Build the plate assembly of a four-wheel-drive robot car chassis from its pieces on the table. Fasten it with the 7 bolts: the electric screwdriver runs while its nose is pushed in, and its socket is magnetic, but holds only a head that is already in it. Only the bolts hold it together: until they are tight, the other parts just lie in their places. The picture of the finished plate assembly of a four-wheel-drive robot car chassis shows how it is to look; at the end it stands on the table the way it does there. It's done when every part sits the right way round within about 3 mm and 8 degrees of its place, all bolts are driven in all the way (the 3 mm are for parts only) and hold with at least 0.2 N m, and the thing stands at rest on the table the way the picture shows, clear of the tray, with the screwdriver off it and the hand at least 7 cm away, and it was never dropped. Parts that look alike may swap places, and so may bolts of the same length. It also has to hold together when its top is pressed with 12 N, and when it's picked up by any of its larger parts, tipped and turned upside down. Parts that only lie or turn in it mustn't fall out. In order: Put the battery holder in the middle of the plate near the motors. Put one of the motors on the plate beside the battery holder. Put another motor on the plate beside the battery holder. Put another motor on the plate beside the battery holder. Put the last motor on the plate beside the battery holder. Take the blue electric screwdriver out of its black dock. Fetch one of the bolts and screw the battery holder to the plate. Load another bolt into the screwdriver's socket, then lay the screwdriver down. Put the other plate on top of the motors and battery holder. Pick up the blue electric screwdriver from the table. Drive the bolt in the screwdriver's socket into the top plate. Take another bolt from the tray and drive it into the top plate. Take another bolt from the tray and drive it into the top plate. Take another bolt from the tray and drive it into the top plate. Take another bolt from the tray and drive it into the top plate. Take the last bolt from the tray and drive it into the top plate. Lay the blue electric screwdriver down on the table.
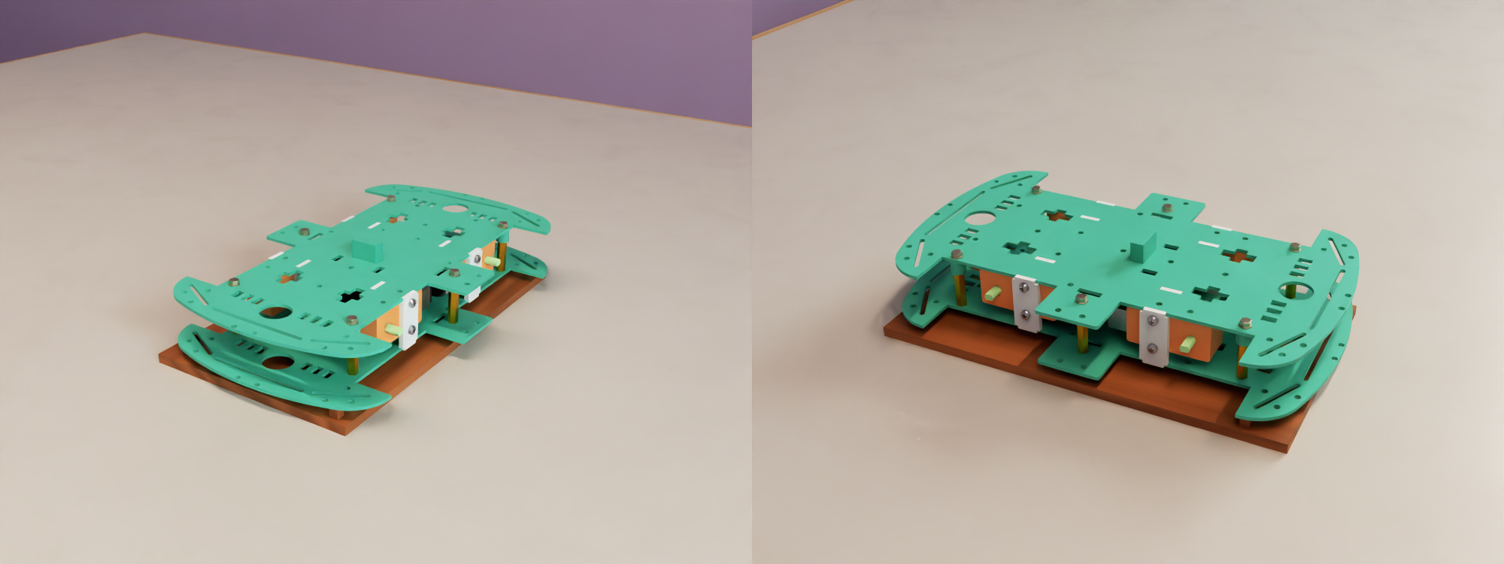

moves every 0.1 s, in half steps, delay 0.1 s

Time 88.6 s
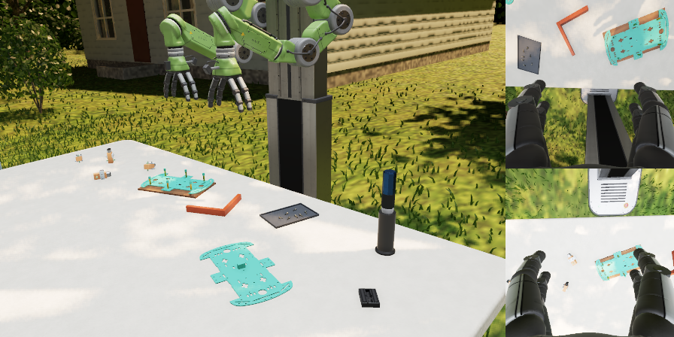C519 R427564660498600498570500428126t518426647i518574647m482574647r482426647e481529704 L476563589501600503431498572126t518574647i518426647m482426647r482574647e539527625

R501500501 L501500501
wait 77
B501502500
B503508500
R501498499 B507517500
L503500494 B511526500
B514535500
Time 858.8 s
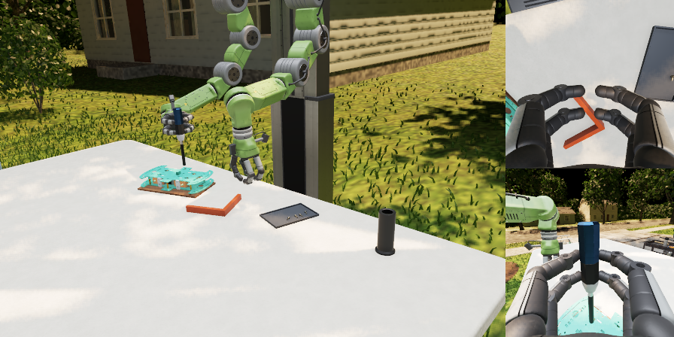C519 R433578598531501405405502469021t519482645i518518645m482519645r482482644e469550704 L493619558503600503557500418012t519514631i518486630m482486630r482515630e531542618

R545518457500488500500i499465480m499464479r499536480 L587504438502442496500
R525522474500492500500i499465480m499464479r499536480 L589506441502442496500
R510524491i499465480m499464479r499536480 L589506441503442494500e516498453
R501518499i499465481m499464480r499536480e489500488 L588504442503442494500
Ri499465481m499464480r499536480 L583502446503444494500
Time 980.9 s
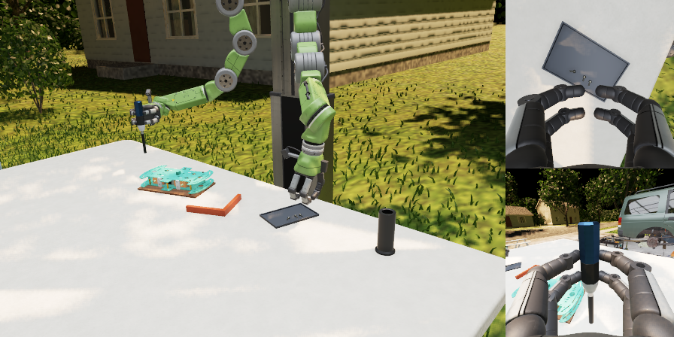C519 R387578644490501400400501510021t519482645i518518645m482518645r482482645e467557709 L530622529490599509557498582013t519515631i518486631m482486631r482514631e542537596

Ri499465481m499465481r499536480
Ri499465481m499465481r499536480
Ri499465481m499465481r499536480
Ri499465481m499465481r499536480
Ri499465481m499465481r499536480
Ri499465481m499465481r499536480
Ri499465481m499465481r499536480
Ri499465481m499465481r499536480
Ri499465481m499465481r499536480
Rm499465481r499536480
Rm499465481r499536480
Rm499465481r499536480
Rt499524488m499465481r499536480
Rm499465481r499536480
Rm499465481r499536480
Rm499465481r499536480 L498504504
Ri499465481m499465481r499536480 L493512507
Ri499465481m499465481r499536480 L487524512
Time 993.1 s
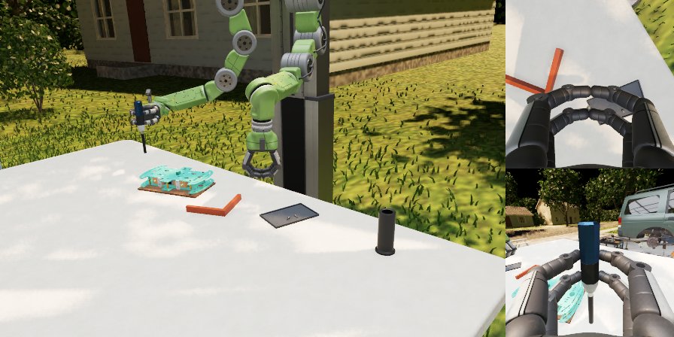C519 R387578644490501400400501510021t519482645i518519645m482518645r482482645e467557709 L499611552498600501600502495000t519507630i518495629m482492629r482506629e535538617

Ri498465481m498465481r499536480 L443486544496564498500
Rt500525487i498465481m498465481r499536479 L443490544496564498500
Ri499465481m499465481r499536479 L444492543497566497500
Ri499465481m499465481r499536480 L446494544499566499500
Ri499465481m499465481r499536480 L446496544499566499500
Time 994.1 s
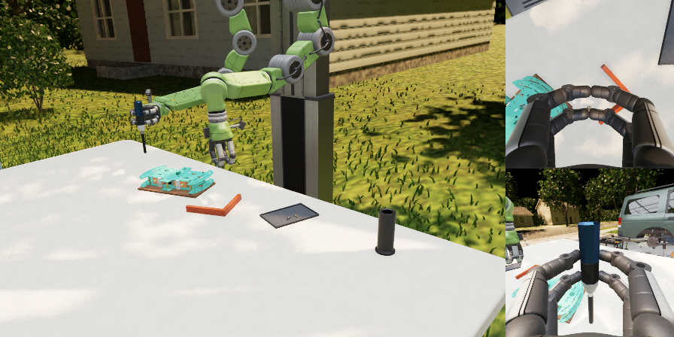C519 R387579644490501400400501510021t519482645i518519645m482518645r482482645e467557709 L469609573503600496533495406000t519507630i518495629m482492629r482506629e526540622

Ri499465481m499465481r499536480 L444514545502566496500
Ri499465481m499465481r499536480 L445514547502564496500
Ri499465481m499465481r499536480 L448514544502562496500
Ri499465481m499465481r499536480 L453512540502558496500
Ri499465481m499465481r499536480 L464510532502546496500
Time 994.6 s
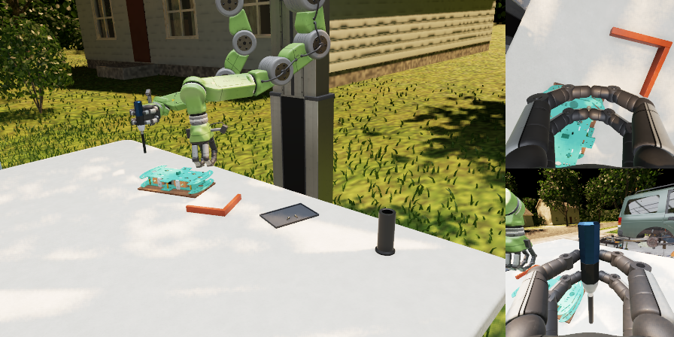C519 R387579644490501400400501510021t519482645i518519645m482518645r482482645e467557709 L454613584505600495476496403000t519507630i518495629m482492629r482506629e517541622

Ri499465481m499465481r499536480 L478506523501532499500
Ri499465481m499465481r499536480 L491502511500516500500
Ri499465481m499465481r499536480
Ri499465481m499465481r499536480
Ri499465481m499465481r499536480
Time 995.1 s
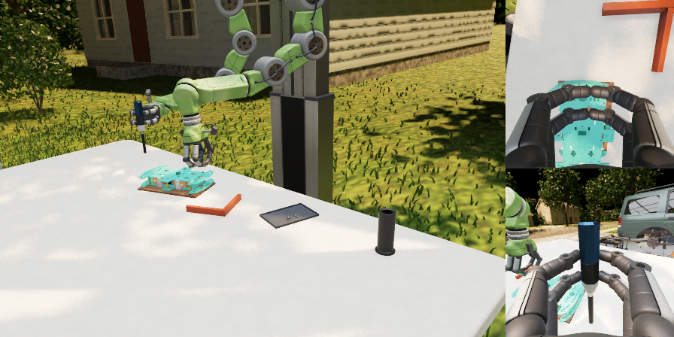C519 R387579644490500400400501510021t519482645i518519645m482518645r482482645e467557709 L449614587506600494457497410000t519507630i518495629m482492629r482506629e512541623

Ri499465481m499465481r499536480
Ri499465481m499465481r499536480 L501500501
Ri499465481m499465481r499536480
Ri499465481m499465481r499536480
Ri499465481m499465481r499536479 L503498500
Ri499465481m499465481r499536479
Ri499465481m499465481r499536480
Ri499465481m499465481r499536480
Ri499465481m499465481
Ri499465481m499465481r499536479
Ri499465481m499465481r499536479
Ri499465481m499465481
Ri499465481m499465481
Ri499465481m499465481
Ri499465481m499465481 L503504500
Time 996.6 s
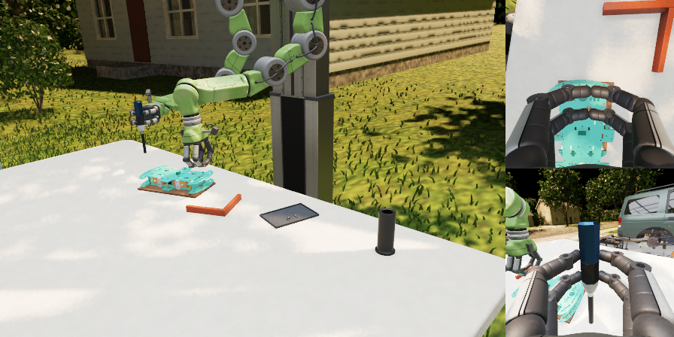C519 R387579644490501400400501510021t519482645i518519645m482518645r482482644e467557709 L449614587506600494458497409000t519507630i518495629m482492629r482506629e513541623

Ri499465481m499465481 L503514500
Ri499465481m499465481 L500526497
Ri499465481m499465481 L497536494500502500500
Rt499525488 L497538494
L500536497501502501500
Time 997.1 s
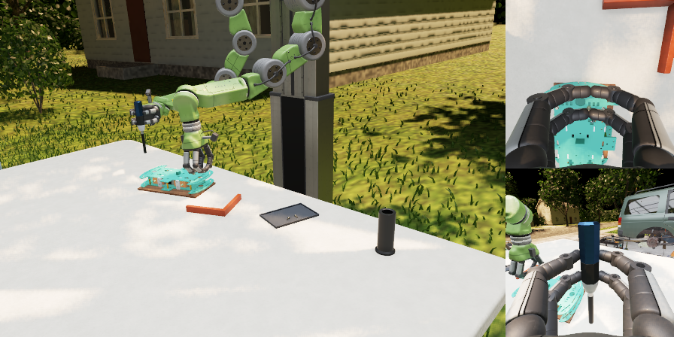C519 R387579644490501400400501510021t519482645i518519645m482518645r482482644e467557709 L449621587507600495457498410000t519507630i518495629m482492629r482506629e511542622

L501524499
Rt500525487 L501512501
L503506503t500499499i500502499m500502499r500498499
Lt500502500i500498500m500499500r500502500
Lt500504501i500495501m500497501r500505501
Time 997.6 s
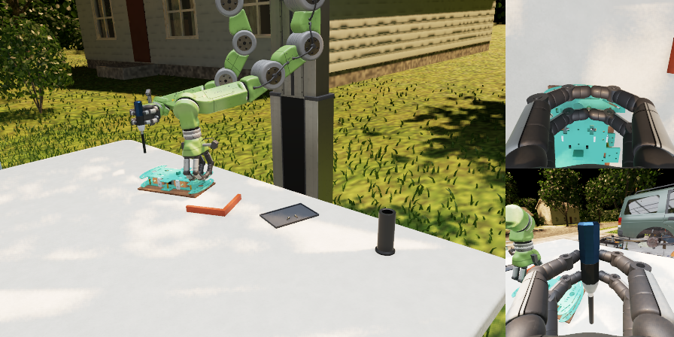C519 R387579644490500400400501510021t519482645i518518645m482519645r482482644e467557709 L449626587506600495457498410000t519507630i518495629m482492629r482506629e510543622

Li500494502m500496502
Li500496501r500504501
Lr500502501
Ri499465481m499465481 L503498500t500503500i500497500m500495501r500504501
Ri499465481m499465481 Li500497500
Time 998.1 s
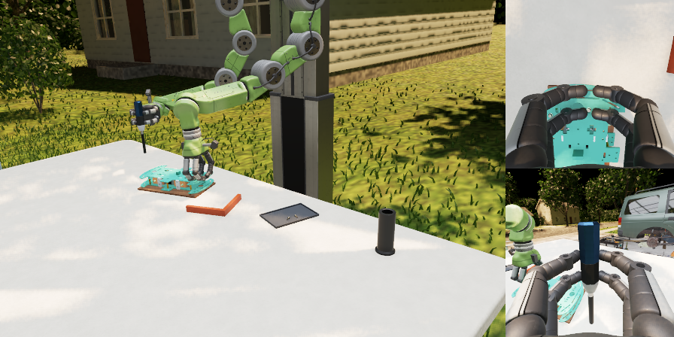C519 R387579644490501400400501510021t519482645i518518645m482519645r482482644e467557709 L449625587506600495457498410006t519511630i518489631m482489630r482511630e510543622

Ri499465481m499465481 Lm500495500
Ri499465481m499465481 Lm500497500
Ri499465481m499465481 L506498500r500501500
Ri499465481m499465481 L510494499m500501500
Ri499465481m499465481 L513494496
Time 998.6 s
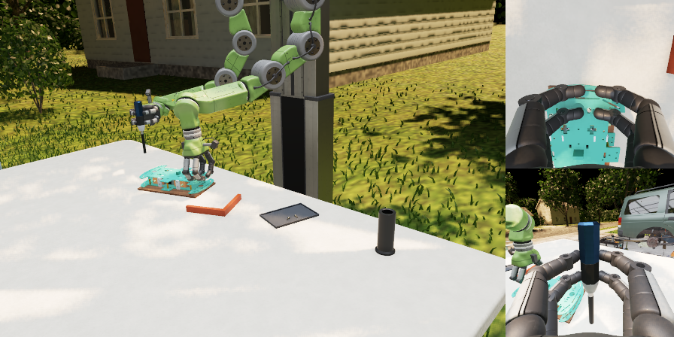C519 R387579644490501400400501510021t519482645i518518645m482519645r482482644e467557709 L449625587506600495457498410012t519514630i518486631m482484630r482514631e510543622

Ri499465481m499465481 L514494495t500499500i500501500m500501500r500499500
Ri499465481m499465481 L517496495m500501500
Ri499465481m499465481 L517498495t500497499i500505498m500504498r500495498
Ri499465481m499465481 L513502496t500497498i500506497m500505497r500494497
Ri499465481m499465481 L509506498t500497498m500505497
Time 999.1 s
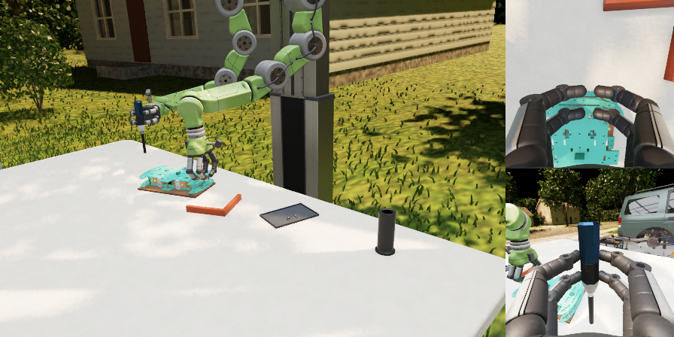C519 R387579644490500400400501510021t519482645i518518645m482519645r482482644e467557709 L452624585506600495457498410007t519512630i518489630m482487629r482511630e513544622

Ri499465481m499465481 Lt500497499i500503499m500504499r500497499
Ri499465481m499465481 Li500502500r500498500
Ri499465481m499465481 L499500501t500498500i500502500r500498500
Ri499465481m499465481r499536480 L497500503t500498500i500502500m500502500r500498500
Ri499465481m499465481r499536480 L497498503t500498500i500503500m500502500r500497500
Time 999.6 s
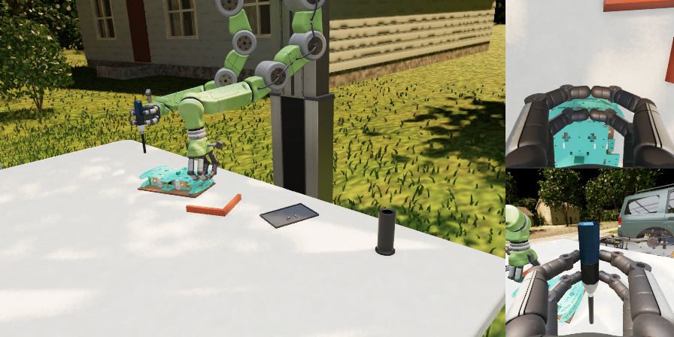C519 R387579644490501400400501510021t519482645i518518645m482519645r482482644e467557709 L452626585506600495457498410000t519508629i518493628m482492628r482507628e513544622

Ri499465481m499465481 L497498503t500498500m500503500
Ri499465481m499465481 L496498504i500503499r500497499
Ri499465481m499465481 L496498504t500497499i500503499m500503499r500497499
Ri499465481m499465481 L497498503m500503499
Ri499465481m499465481 L497500503
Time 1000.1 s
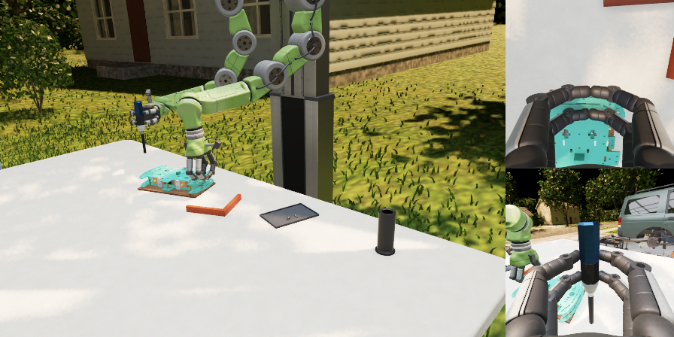C519 R387579644490501400400501510021t519482645i518518645m482519645r482482644e467557709 L451625586506600495457498410000t519507629i518494629m482493629r482506629e512544622

Ri499465481m499465481 L499496501i500504498m500503499r500497498
Ri499465481m499465481 L503490500t500497499
Ri499465481m499465481 L506480500t500498499i500503499m500502499r500498499
Ri499465481m499465481 L504470499t499500500i500500501m500501500r500500501
Ri499465481m499465481 L491472505t500507501i500492501m500493501r500508501
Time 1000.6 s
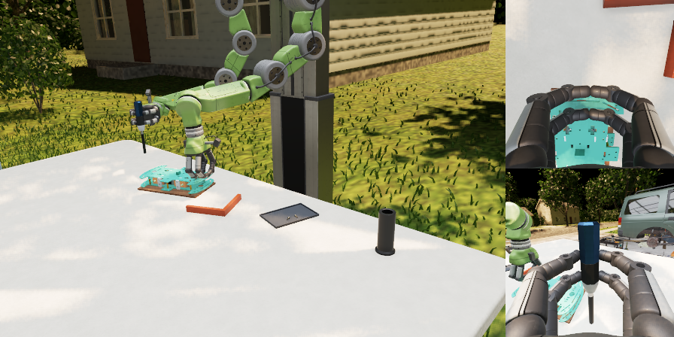C519 R387579644490500400400501510021t519482645i518518645m482519645r482482644e467557709 L451623586506600495457498410000t519507630i518494629m482493629r482506629e512544622

Ri499465481m499465481 L478482512t500508501i500492501m500493501r500508501
Ri499465481m499465481 L478492512
Ri499465481m499465481 L488496505t500502500m500497501
Ri499465481m499465481
Ri499465481m499465481r499536480 Li500499500
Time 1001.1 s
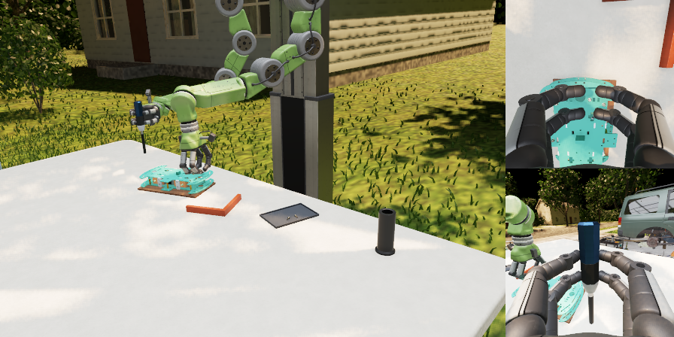C519 R387579644490501400400501510021t519482645i518518645m482519645r482482644e467557709 L447620588506600495457498410012t518514631i518486631m482486630r482514630e510542622

Ri499465481m499465481r499536480
Ri499465481m499465481r499536480
Ri499465481m499465481r499536480
Ri499465481m499465481r499536480
Ri499465481m499465481r499536480
Ri499465481m499465481r499536480
Ri499465481m499465481r499536480
Ri499465481m499465481r499536480
Ri499465481m499465481r499536480
Ri499465481m499465481r499536480
Ri499465481m499465481r499536480
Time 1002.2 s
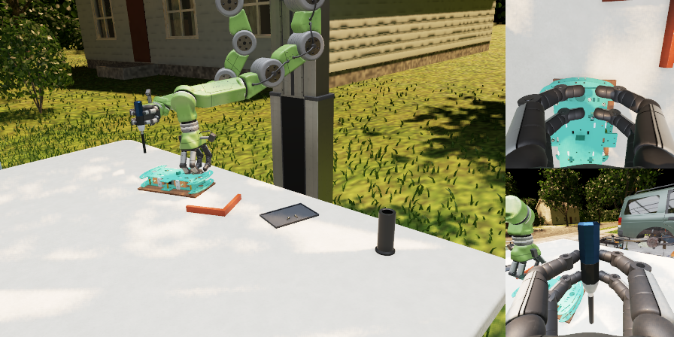C519 R387579644490501400400501510021t519482645i518518645m482519645r482482644e467557709 L447620588506600495457498410013t518514631i518486631m482486631r482514630e510542622

Ri499465481m499465481r499536480
Ri499465481m499465481r499536480
Ri499465481m499465481r499536480
Ri499465481m499465481r499536480
Ri499465481m499465481r499536480
Ri499465481m499465481r499536480
Ri499465481m499465481r499536480
Ri499465481m499465481r499536480
Ri499465481m499465481r499536480
Ri499465481m499465481r499536480
Ri499465481m499465481r499536480
Ri499465481m499465481r499536480
Ri499465481m499465481r499536480
Ri499465481m499465481r499536480
Ri499465481m499465481r499536480
Ri499465481m499465481r499536480
Ri499465481m499465481r499536480
Ri499465481m499465481r499536480
Ri499465481m499465481r499536480
Ri499465481m499465481r499536480
Ri499465481m499465481r499536480
Ri499465481m499465481r499536480
Ri499465481m499465481r499536480
Ri499465481m499465481r499536480
Ri499465481m499465481r499536480
Ri499465481m499465481r499536480
Ri499465481m499465481r499536480
Ri499465481m499465481r499536480
Ri499465481m499465481r499536480
Ri499465481m499465481r499536480
Ri499465481m499465481r499536480
Ri499465481m499465481r499536480
Ri499465481m499465481r499536480
Ri499465481m499465481r499536480
Ri499465481m499465481r499536479
Ri499465481m499465481r499536479
Ri499465481m499465481r499536480
Ri499465481m499465481r499536480
R507496496i499465481m499465481r499536480 L503494500
R515496487500494500500i499465481m499465481r499536480 L503486500
R530498473500488500500i499465481m499465481r499536480 L509478498500494500500
R546496453500480500500i499465481m499465481r499536479 L519474488499484501500
R562498438500474500500i499465481m499465480r499536479 L534476475500468503500e523504495
R571498430500470500500i499465481m499465481r499536480 L550484460500450506500
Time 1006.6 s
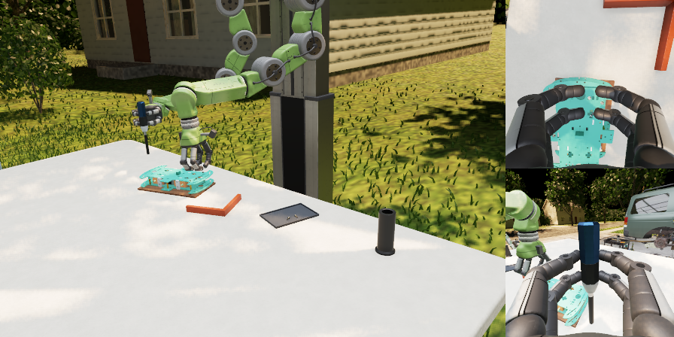C519 R392579639498501400400502502021t519482645i518518645m482519645r482482644e468557709 L448616587506600495461497408013t518514631i518485631m482486631r482514630e511541622

R574498427500468500500i499465481m499465481r499536480 L565494449500438506500
R576496426500468500500i499465481m499465481r499536479 L573502444500430506500
R577496427499468501500i499465481m499465480r499536479 L578508443500426506500
R577498427500468500500i499465481m499465481r499536480 L578510443500426506500
R576498426500468500500i499465481m499465481r499536480 L579510444500426503500
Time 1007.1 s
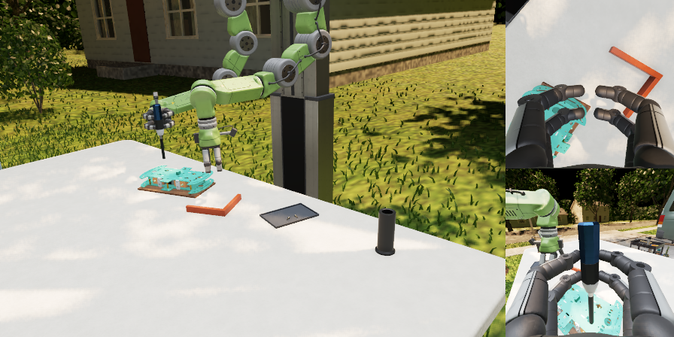C519 R411578620525501403403502476021t519482645i518518645m482519645r482482644e466557706 L464615575502600497515497401013t518514631i518485631m482486631r482514631e522542621

R574496424500468500500i499465481m499465481r499536480 L578508443500426503500
R577496424500468500500i499465481m499465480r499536479 L575508443503426503500
R576496426500468500500i499465481m499465480r499536479 L572508440503426503500
R573498428500470500500i499465481m499465481r499536480 L572508440503426503500
R564502434500472503500i499465481m499465481r499536480 L574508438504426502500
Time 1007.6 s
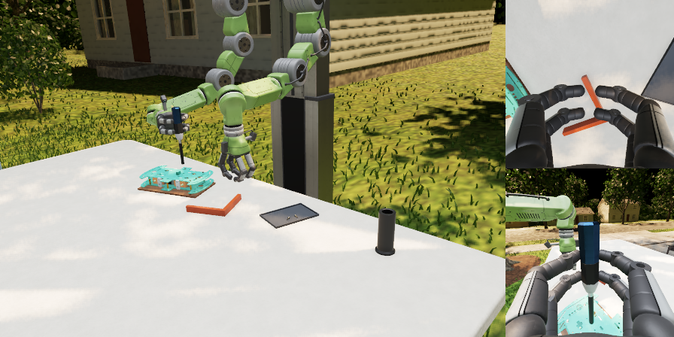C519 R432578601550501414414502450021t519482645i518518645m482518645r482482644e460556698 L484618561500600500573500431013t518514631i518485631m482486631r482514631e529542619

R554510446501478501500i499465481m499465481r499536480 L575506440504428502500
R537520461500484500500i499465481m499465480r499536479 L576504444504428499500
R524526478500490500500i499465481m499465480r499536479 L576506447504426499500
R507524493i499465481m499465481r499536480 L573506444507426499500
R501516501i499465481m499465481r499536480 L573508444507426499500
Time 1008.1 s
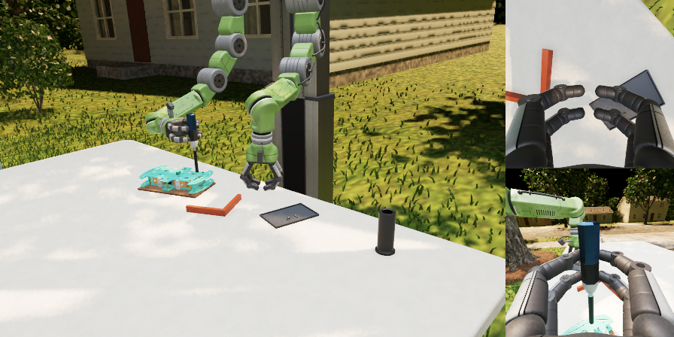C519 R444582589565500424424501435021t519482645i518518645m482518645r482482644e454554687 L503620546498600504599503490013t518514631i518485631m482486631r482514631e533541611

Ri499465481m499465481r499536480 L573504444507428499500
Ri499465481m499465480r499536479 L573506447509428498500
R501498501i499465481m499465480r499536479 L569506448509432498500
Ri499465481m499465481r499536480 L559506455507440496500
Ri499465481m499465481r499536480 L543502467503456497500
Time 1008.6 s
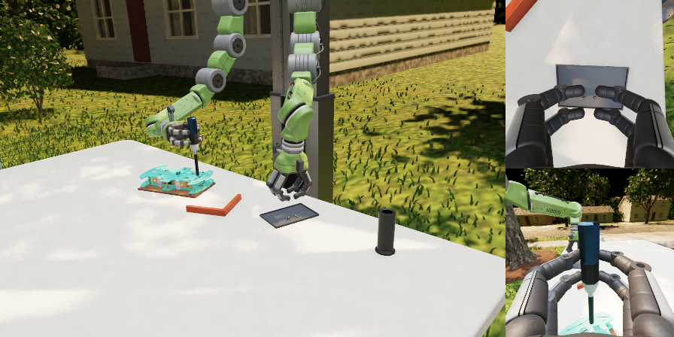C519 R444584588565501424424501435021t519482645i518518645m482518645r482482644e453554686 L520622532494599510585500552013t518514631i518485631m482486631r482514631e538537598

Ri499465481m499465481r499536480 L526498481501474499500
Ri499465481m499465480r499536479 L512498495500488500500
Ri499465481m499465480r499536479
Ri499465481m499465481r499536480 L500498503499500499500
Ri499465481m499465481r499536480
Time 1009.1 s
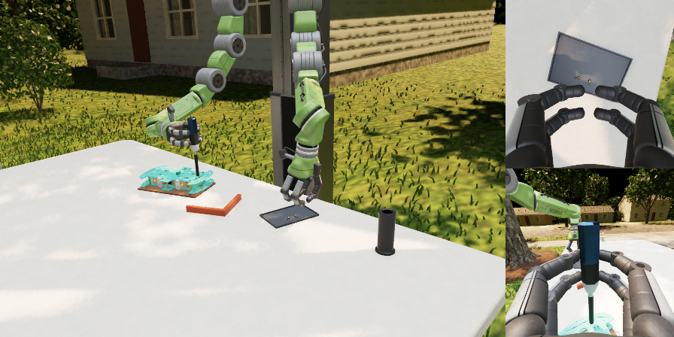C519 R444585588565501424424501435021t519482645i518518645m482518645r482482644e453554686 L527623527492599511571498570013t518514631i518485631m482486631r482514631e540536592

Ri499465481m499465481r499536480
Ri499465481m499465480r499536479
Ri499465481m499465480r499536479
Ri499465481m499465481r499536480
Ri499465481m499465481r499536480
Ri499465481m499465481r499536480
Ri499465481m499465480r499536479
Ri499465481m499465480r499536479
Ri499465481m499465481r499536480
Ri499465481m499465481r499536480
Ri499465481m499465481r499536480
Ri499465481m499465480r499536479
Ri499465481m499465480r499536479
Ri499465481m499465481r499536480
Ri499465481m499465481r499536480
Ri499465481m499465481r499536480
Ri499465481m499465480r499536479
Ri499465481m499465480r499536479
Ri499465481m499465481r499536480
Ri499465481m499465481r499536480
R498498504i499465481m499465481r499536480
R495500510i499465481m499465480r499536479
R492504515499500501500i499465481m499465480r499536479
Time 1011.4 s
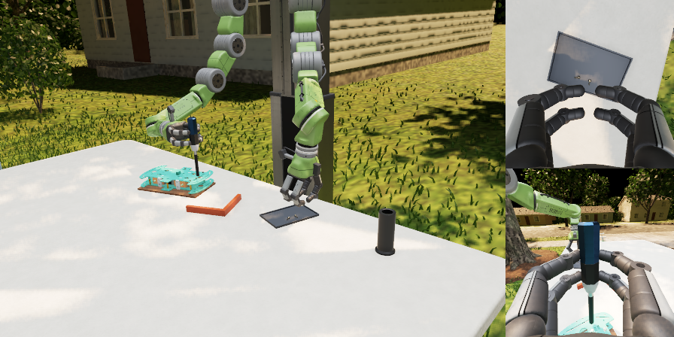C519 R444585588565501424424501435021t519482645i518518645m482518645r482482644e453554686 L527623527493599510571498570013t518514631i518485631m482486631r482514631e540536592

R495504513i499465481m499465481r499536480
R497504506i499465481m499465481r499536480
R500504503i499465481m499465480r499536479
R500506503i499465481m499465480r499536479
R501506504i499465481m499465481r499536480
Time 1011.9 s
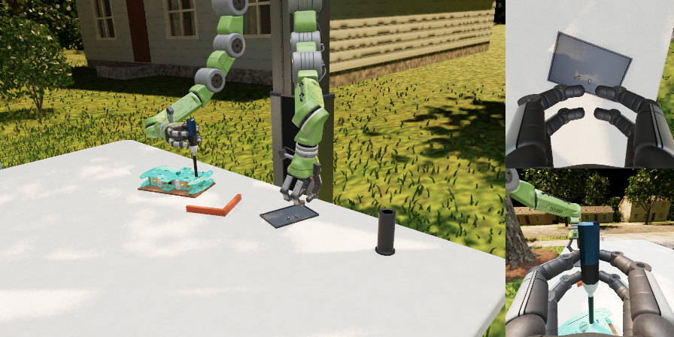C519 R443586590565501424424500435021t519482645i518518645m482518645r482482644e452554686 L527623527493599510571498570013t518514631i518485631m482486631r482514631e540536592

R501506504i499465481m499465481r499536480
R500506503i499465481m499465480r499536479
R501510504i499465481m499465481r499536480
R501510504i499465481m499465481r499536480
R501510504i499465481m499465481r499536480
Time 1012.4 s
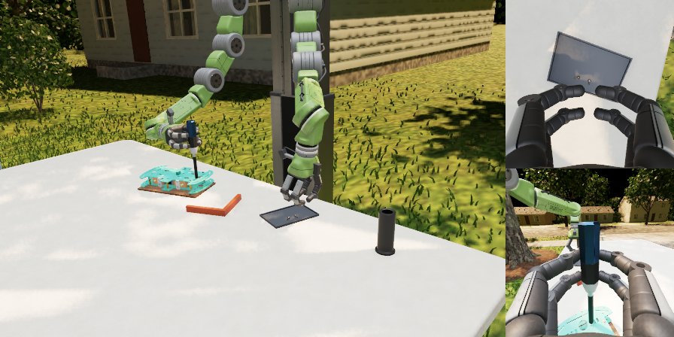C519 R443587590565501424424500435021t519482645i518518645m482518645r482482644e451554685 L527623527493599510571498570013t518514631i518485631m482486631r482514630e540536592

Ri499465481m499465481r499536480
Ri499465481m499465481r499536480
R504502504i499465481m499465481r499536480
R503496503t500524488i499465481m499465481r499536480
R503490503i499465481m499465481r499536480
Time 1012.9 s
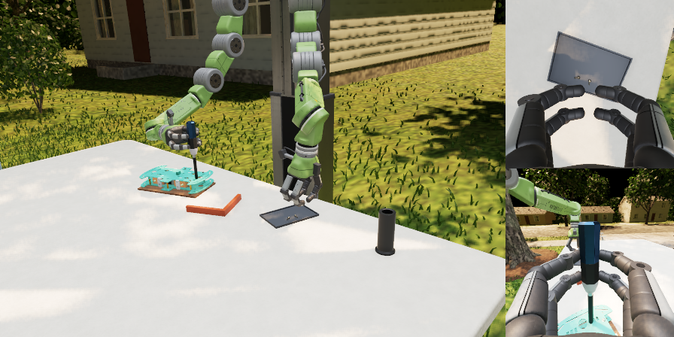C519 R443588590565501424424500435021t519482645i518519645m482518645r482482644e451554685 L527623527493599510571498570013t518514631i518485631m482486631r482514631e540536592

R503486503i499465481m499465481r499536480
R503480503i499465481m499465481r499536480
R503478503i499465481m499465481r499536480
R504482499i499465481m499465481r499536480
R506486495i499465481m499465481r499536480
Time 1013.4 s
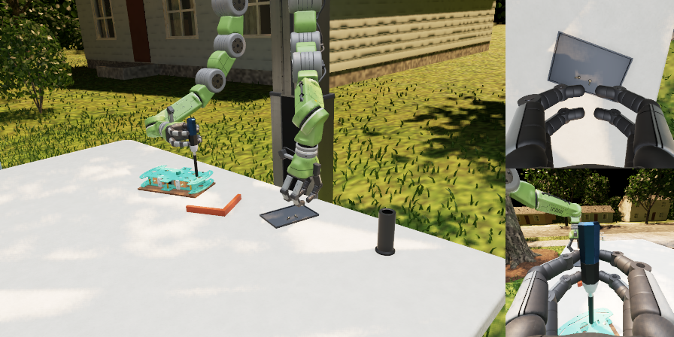C519 R443585590565501424424501435021t519482645i518518645m482518645r482482644e453554687 L527623527493599510571498570013t518514631i518485631m482486631r482514631e540536592

Ri499465481m499465481r499536480
R503496500i499465481m499465481r499536480 L500498503
Ri499465481m499465481r499536480
Ri499465481m499465481r499536480
R500496503i499465481m499465481r499536480
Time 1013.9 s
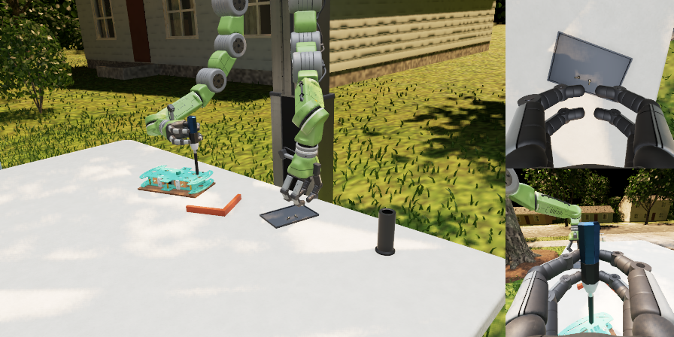C519 R444584589565501424424501435021t519482645i518518645m482518645r482482644e454554687 L527623527493599510571498570013t518514631i518485631m482486631r482514631e540536592

Ri499465481m499465481r499536480
Ri499465481m499465481r499536480
Ri499465481m499465481r499536480
Ri499465481m499465481r499536480
Ri499465481m499465481r499536480
Ri499465481m499465481r499536480
Ri499465481m499465481r499536480
Ri499465481m499465481r499536480
Ri499465481m499465481r499536480
Ri499465481m499465481r499536480
Ri499465481m499465481r499536480
Ri499465481m499465481r499536480
Ri499465481m499465481r499536480
Ri499465481m499465481r499536480
Ri499465481m499465481r499536480
Ri499465481m499465481r499536480
Ri499465481m499465481r499536480
Ri499465481m499465481r499536480
Ri499465481m499465481r499536480
Ri499465481m499465481r499536480
Ri499465481m499465481r499536480
Ri499465481m499465481r499536480
Ri499465481m499465481r499536480
Ri499465481m499465481r499536480
Ri499465481m499465481r499536480
Ri499465481m499465481r499536480
Ri499465481m499465481r499536480
Ri499465481m499465481r499536480
Ri499465481m499465481r499536480
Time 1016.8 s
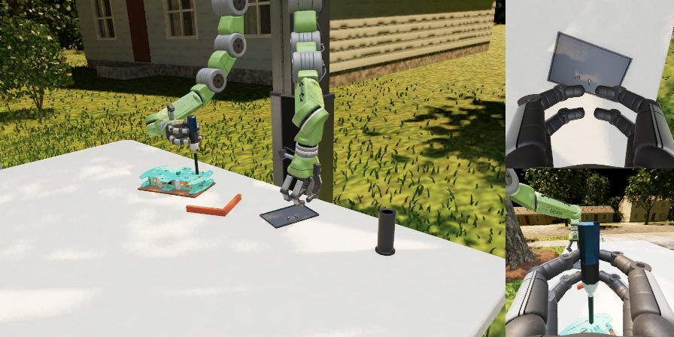C519 R444583589565501424424501435021t519482645i518518645m482518645r482482644e454554687 L527623527493599510571498570013t518514631i518485631m482486631r482514631e540536592

Ri499465481m499465481r499536480
Ri499465481m499465481r499536480
Ri499465481m499465481r499536480
Ri499465481m499465481r499536480
Ri499465481m499465481r499536480
Ri499465481m499465481r499536480
Ri499465481m499465481r499536480
Ri499465481m499465481r499536480
Ri499465481m499465481r499536480
Ri499465481m499465481r499536480
Ri499465481m499465481r499536480
Ri499465481m499465481r499536480
Ri499465481m499465481r499536480
Ri499465481m499465481r499536480
Ri499465481m499465481r499536480
Ri499465481m499465481r499536480
Ri499465481m499465481r499536480
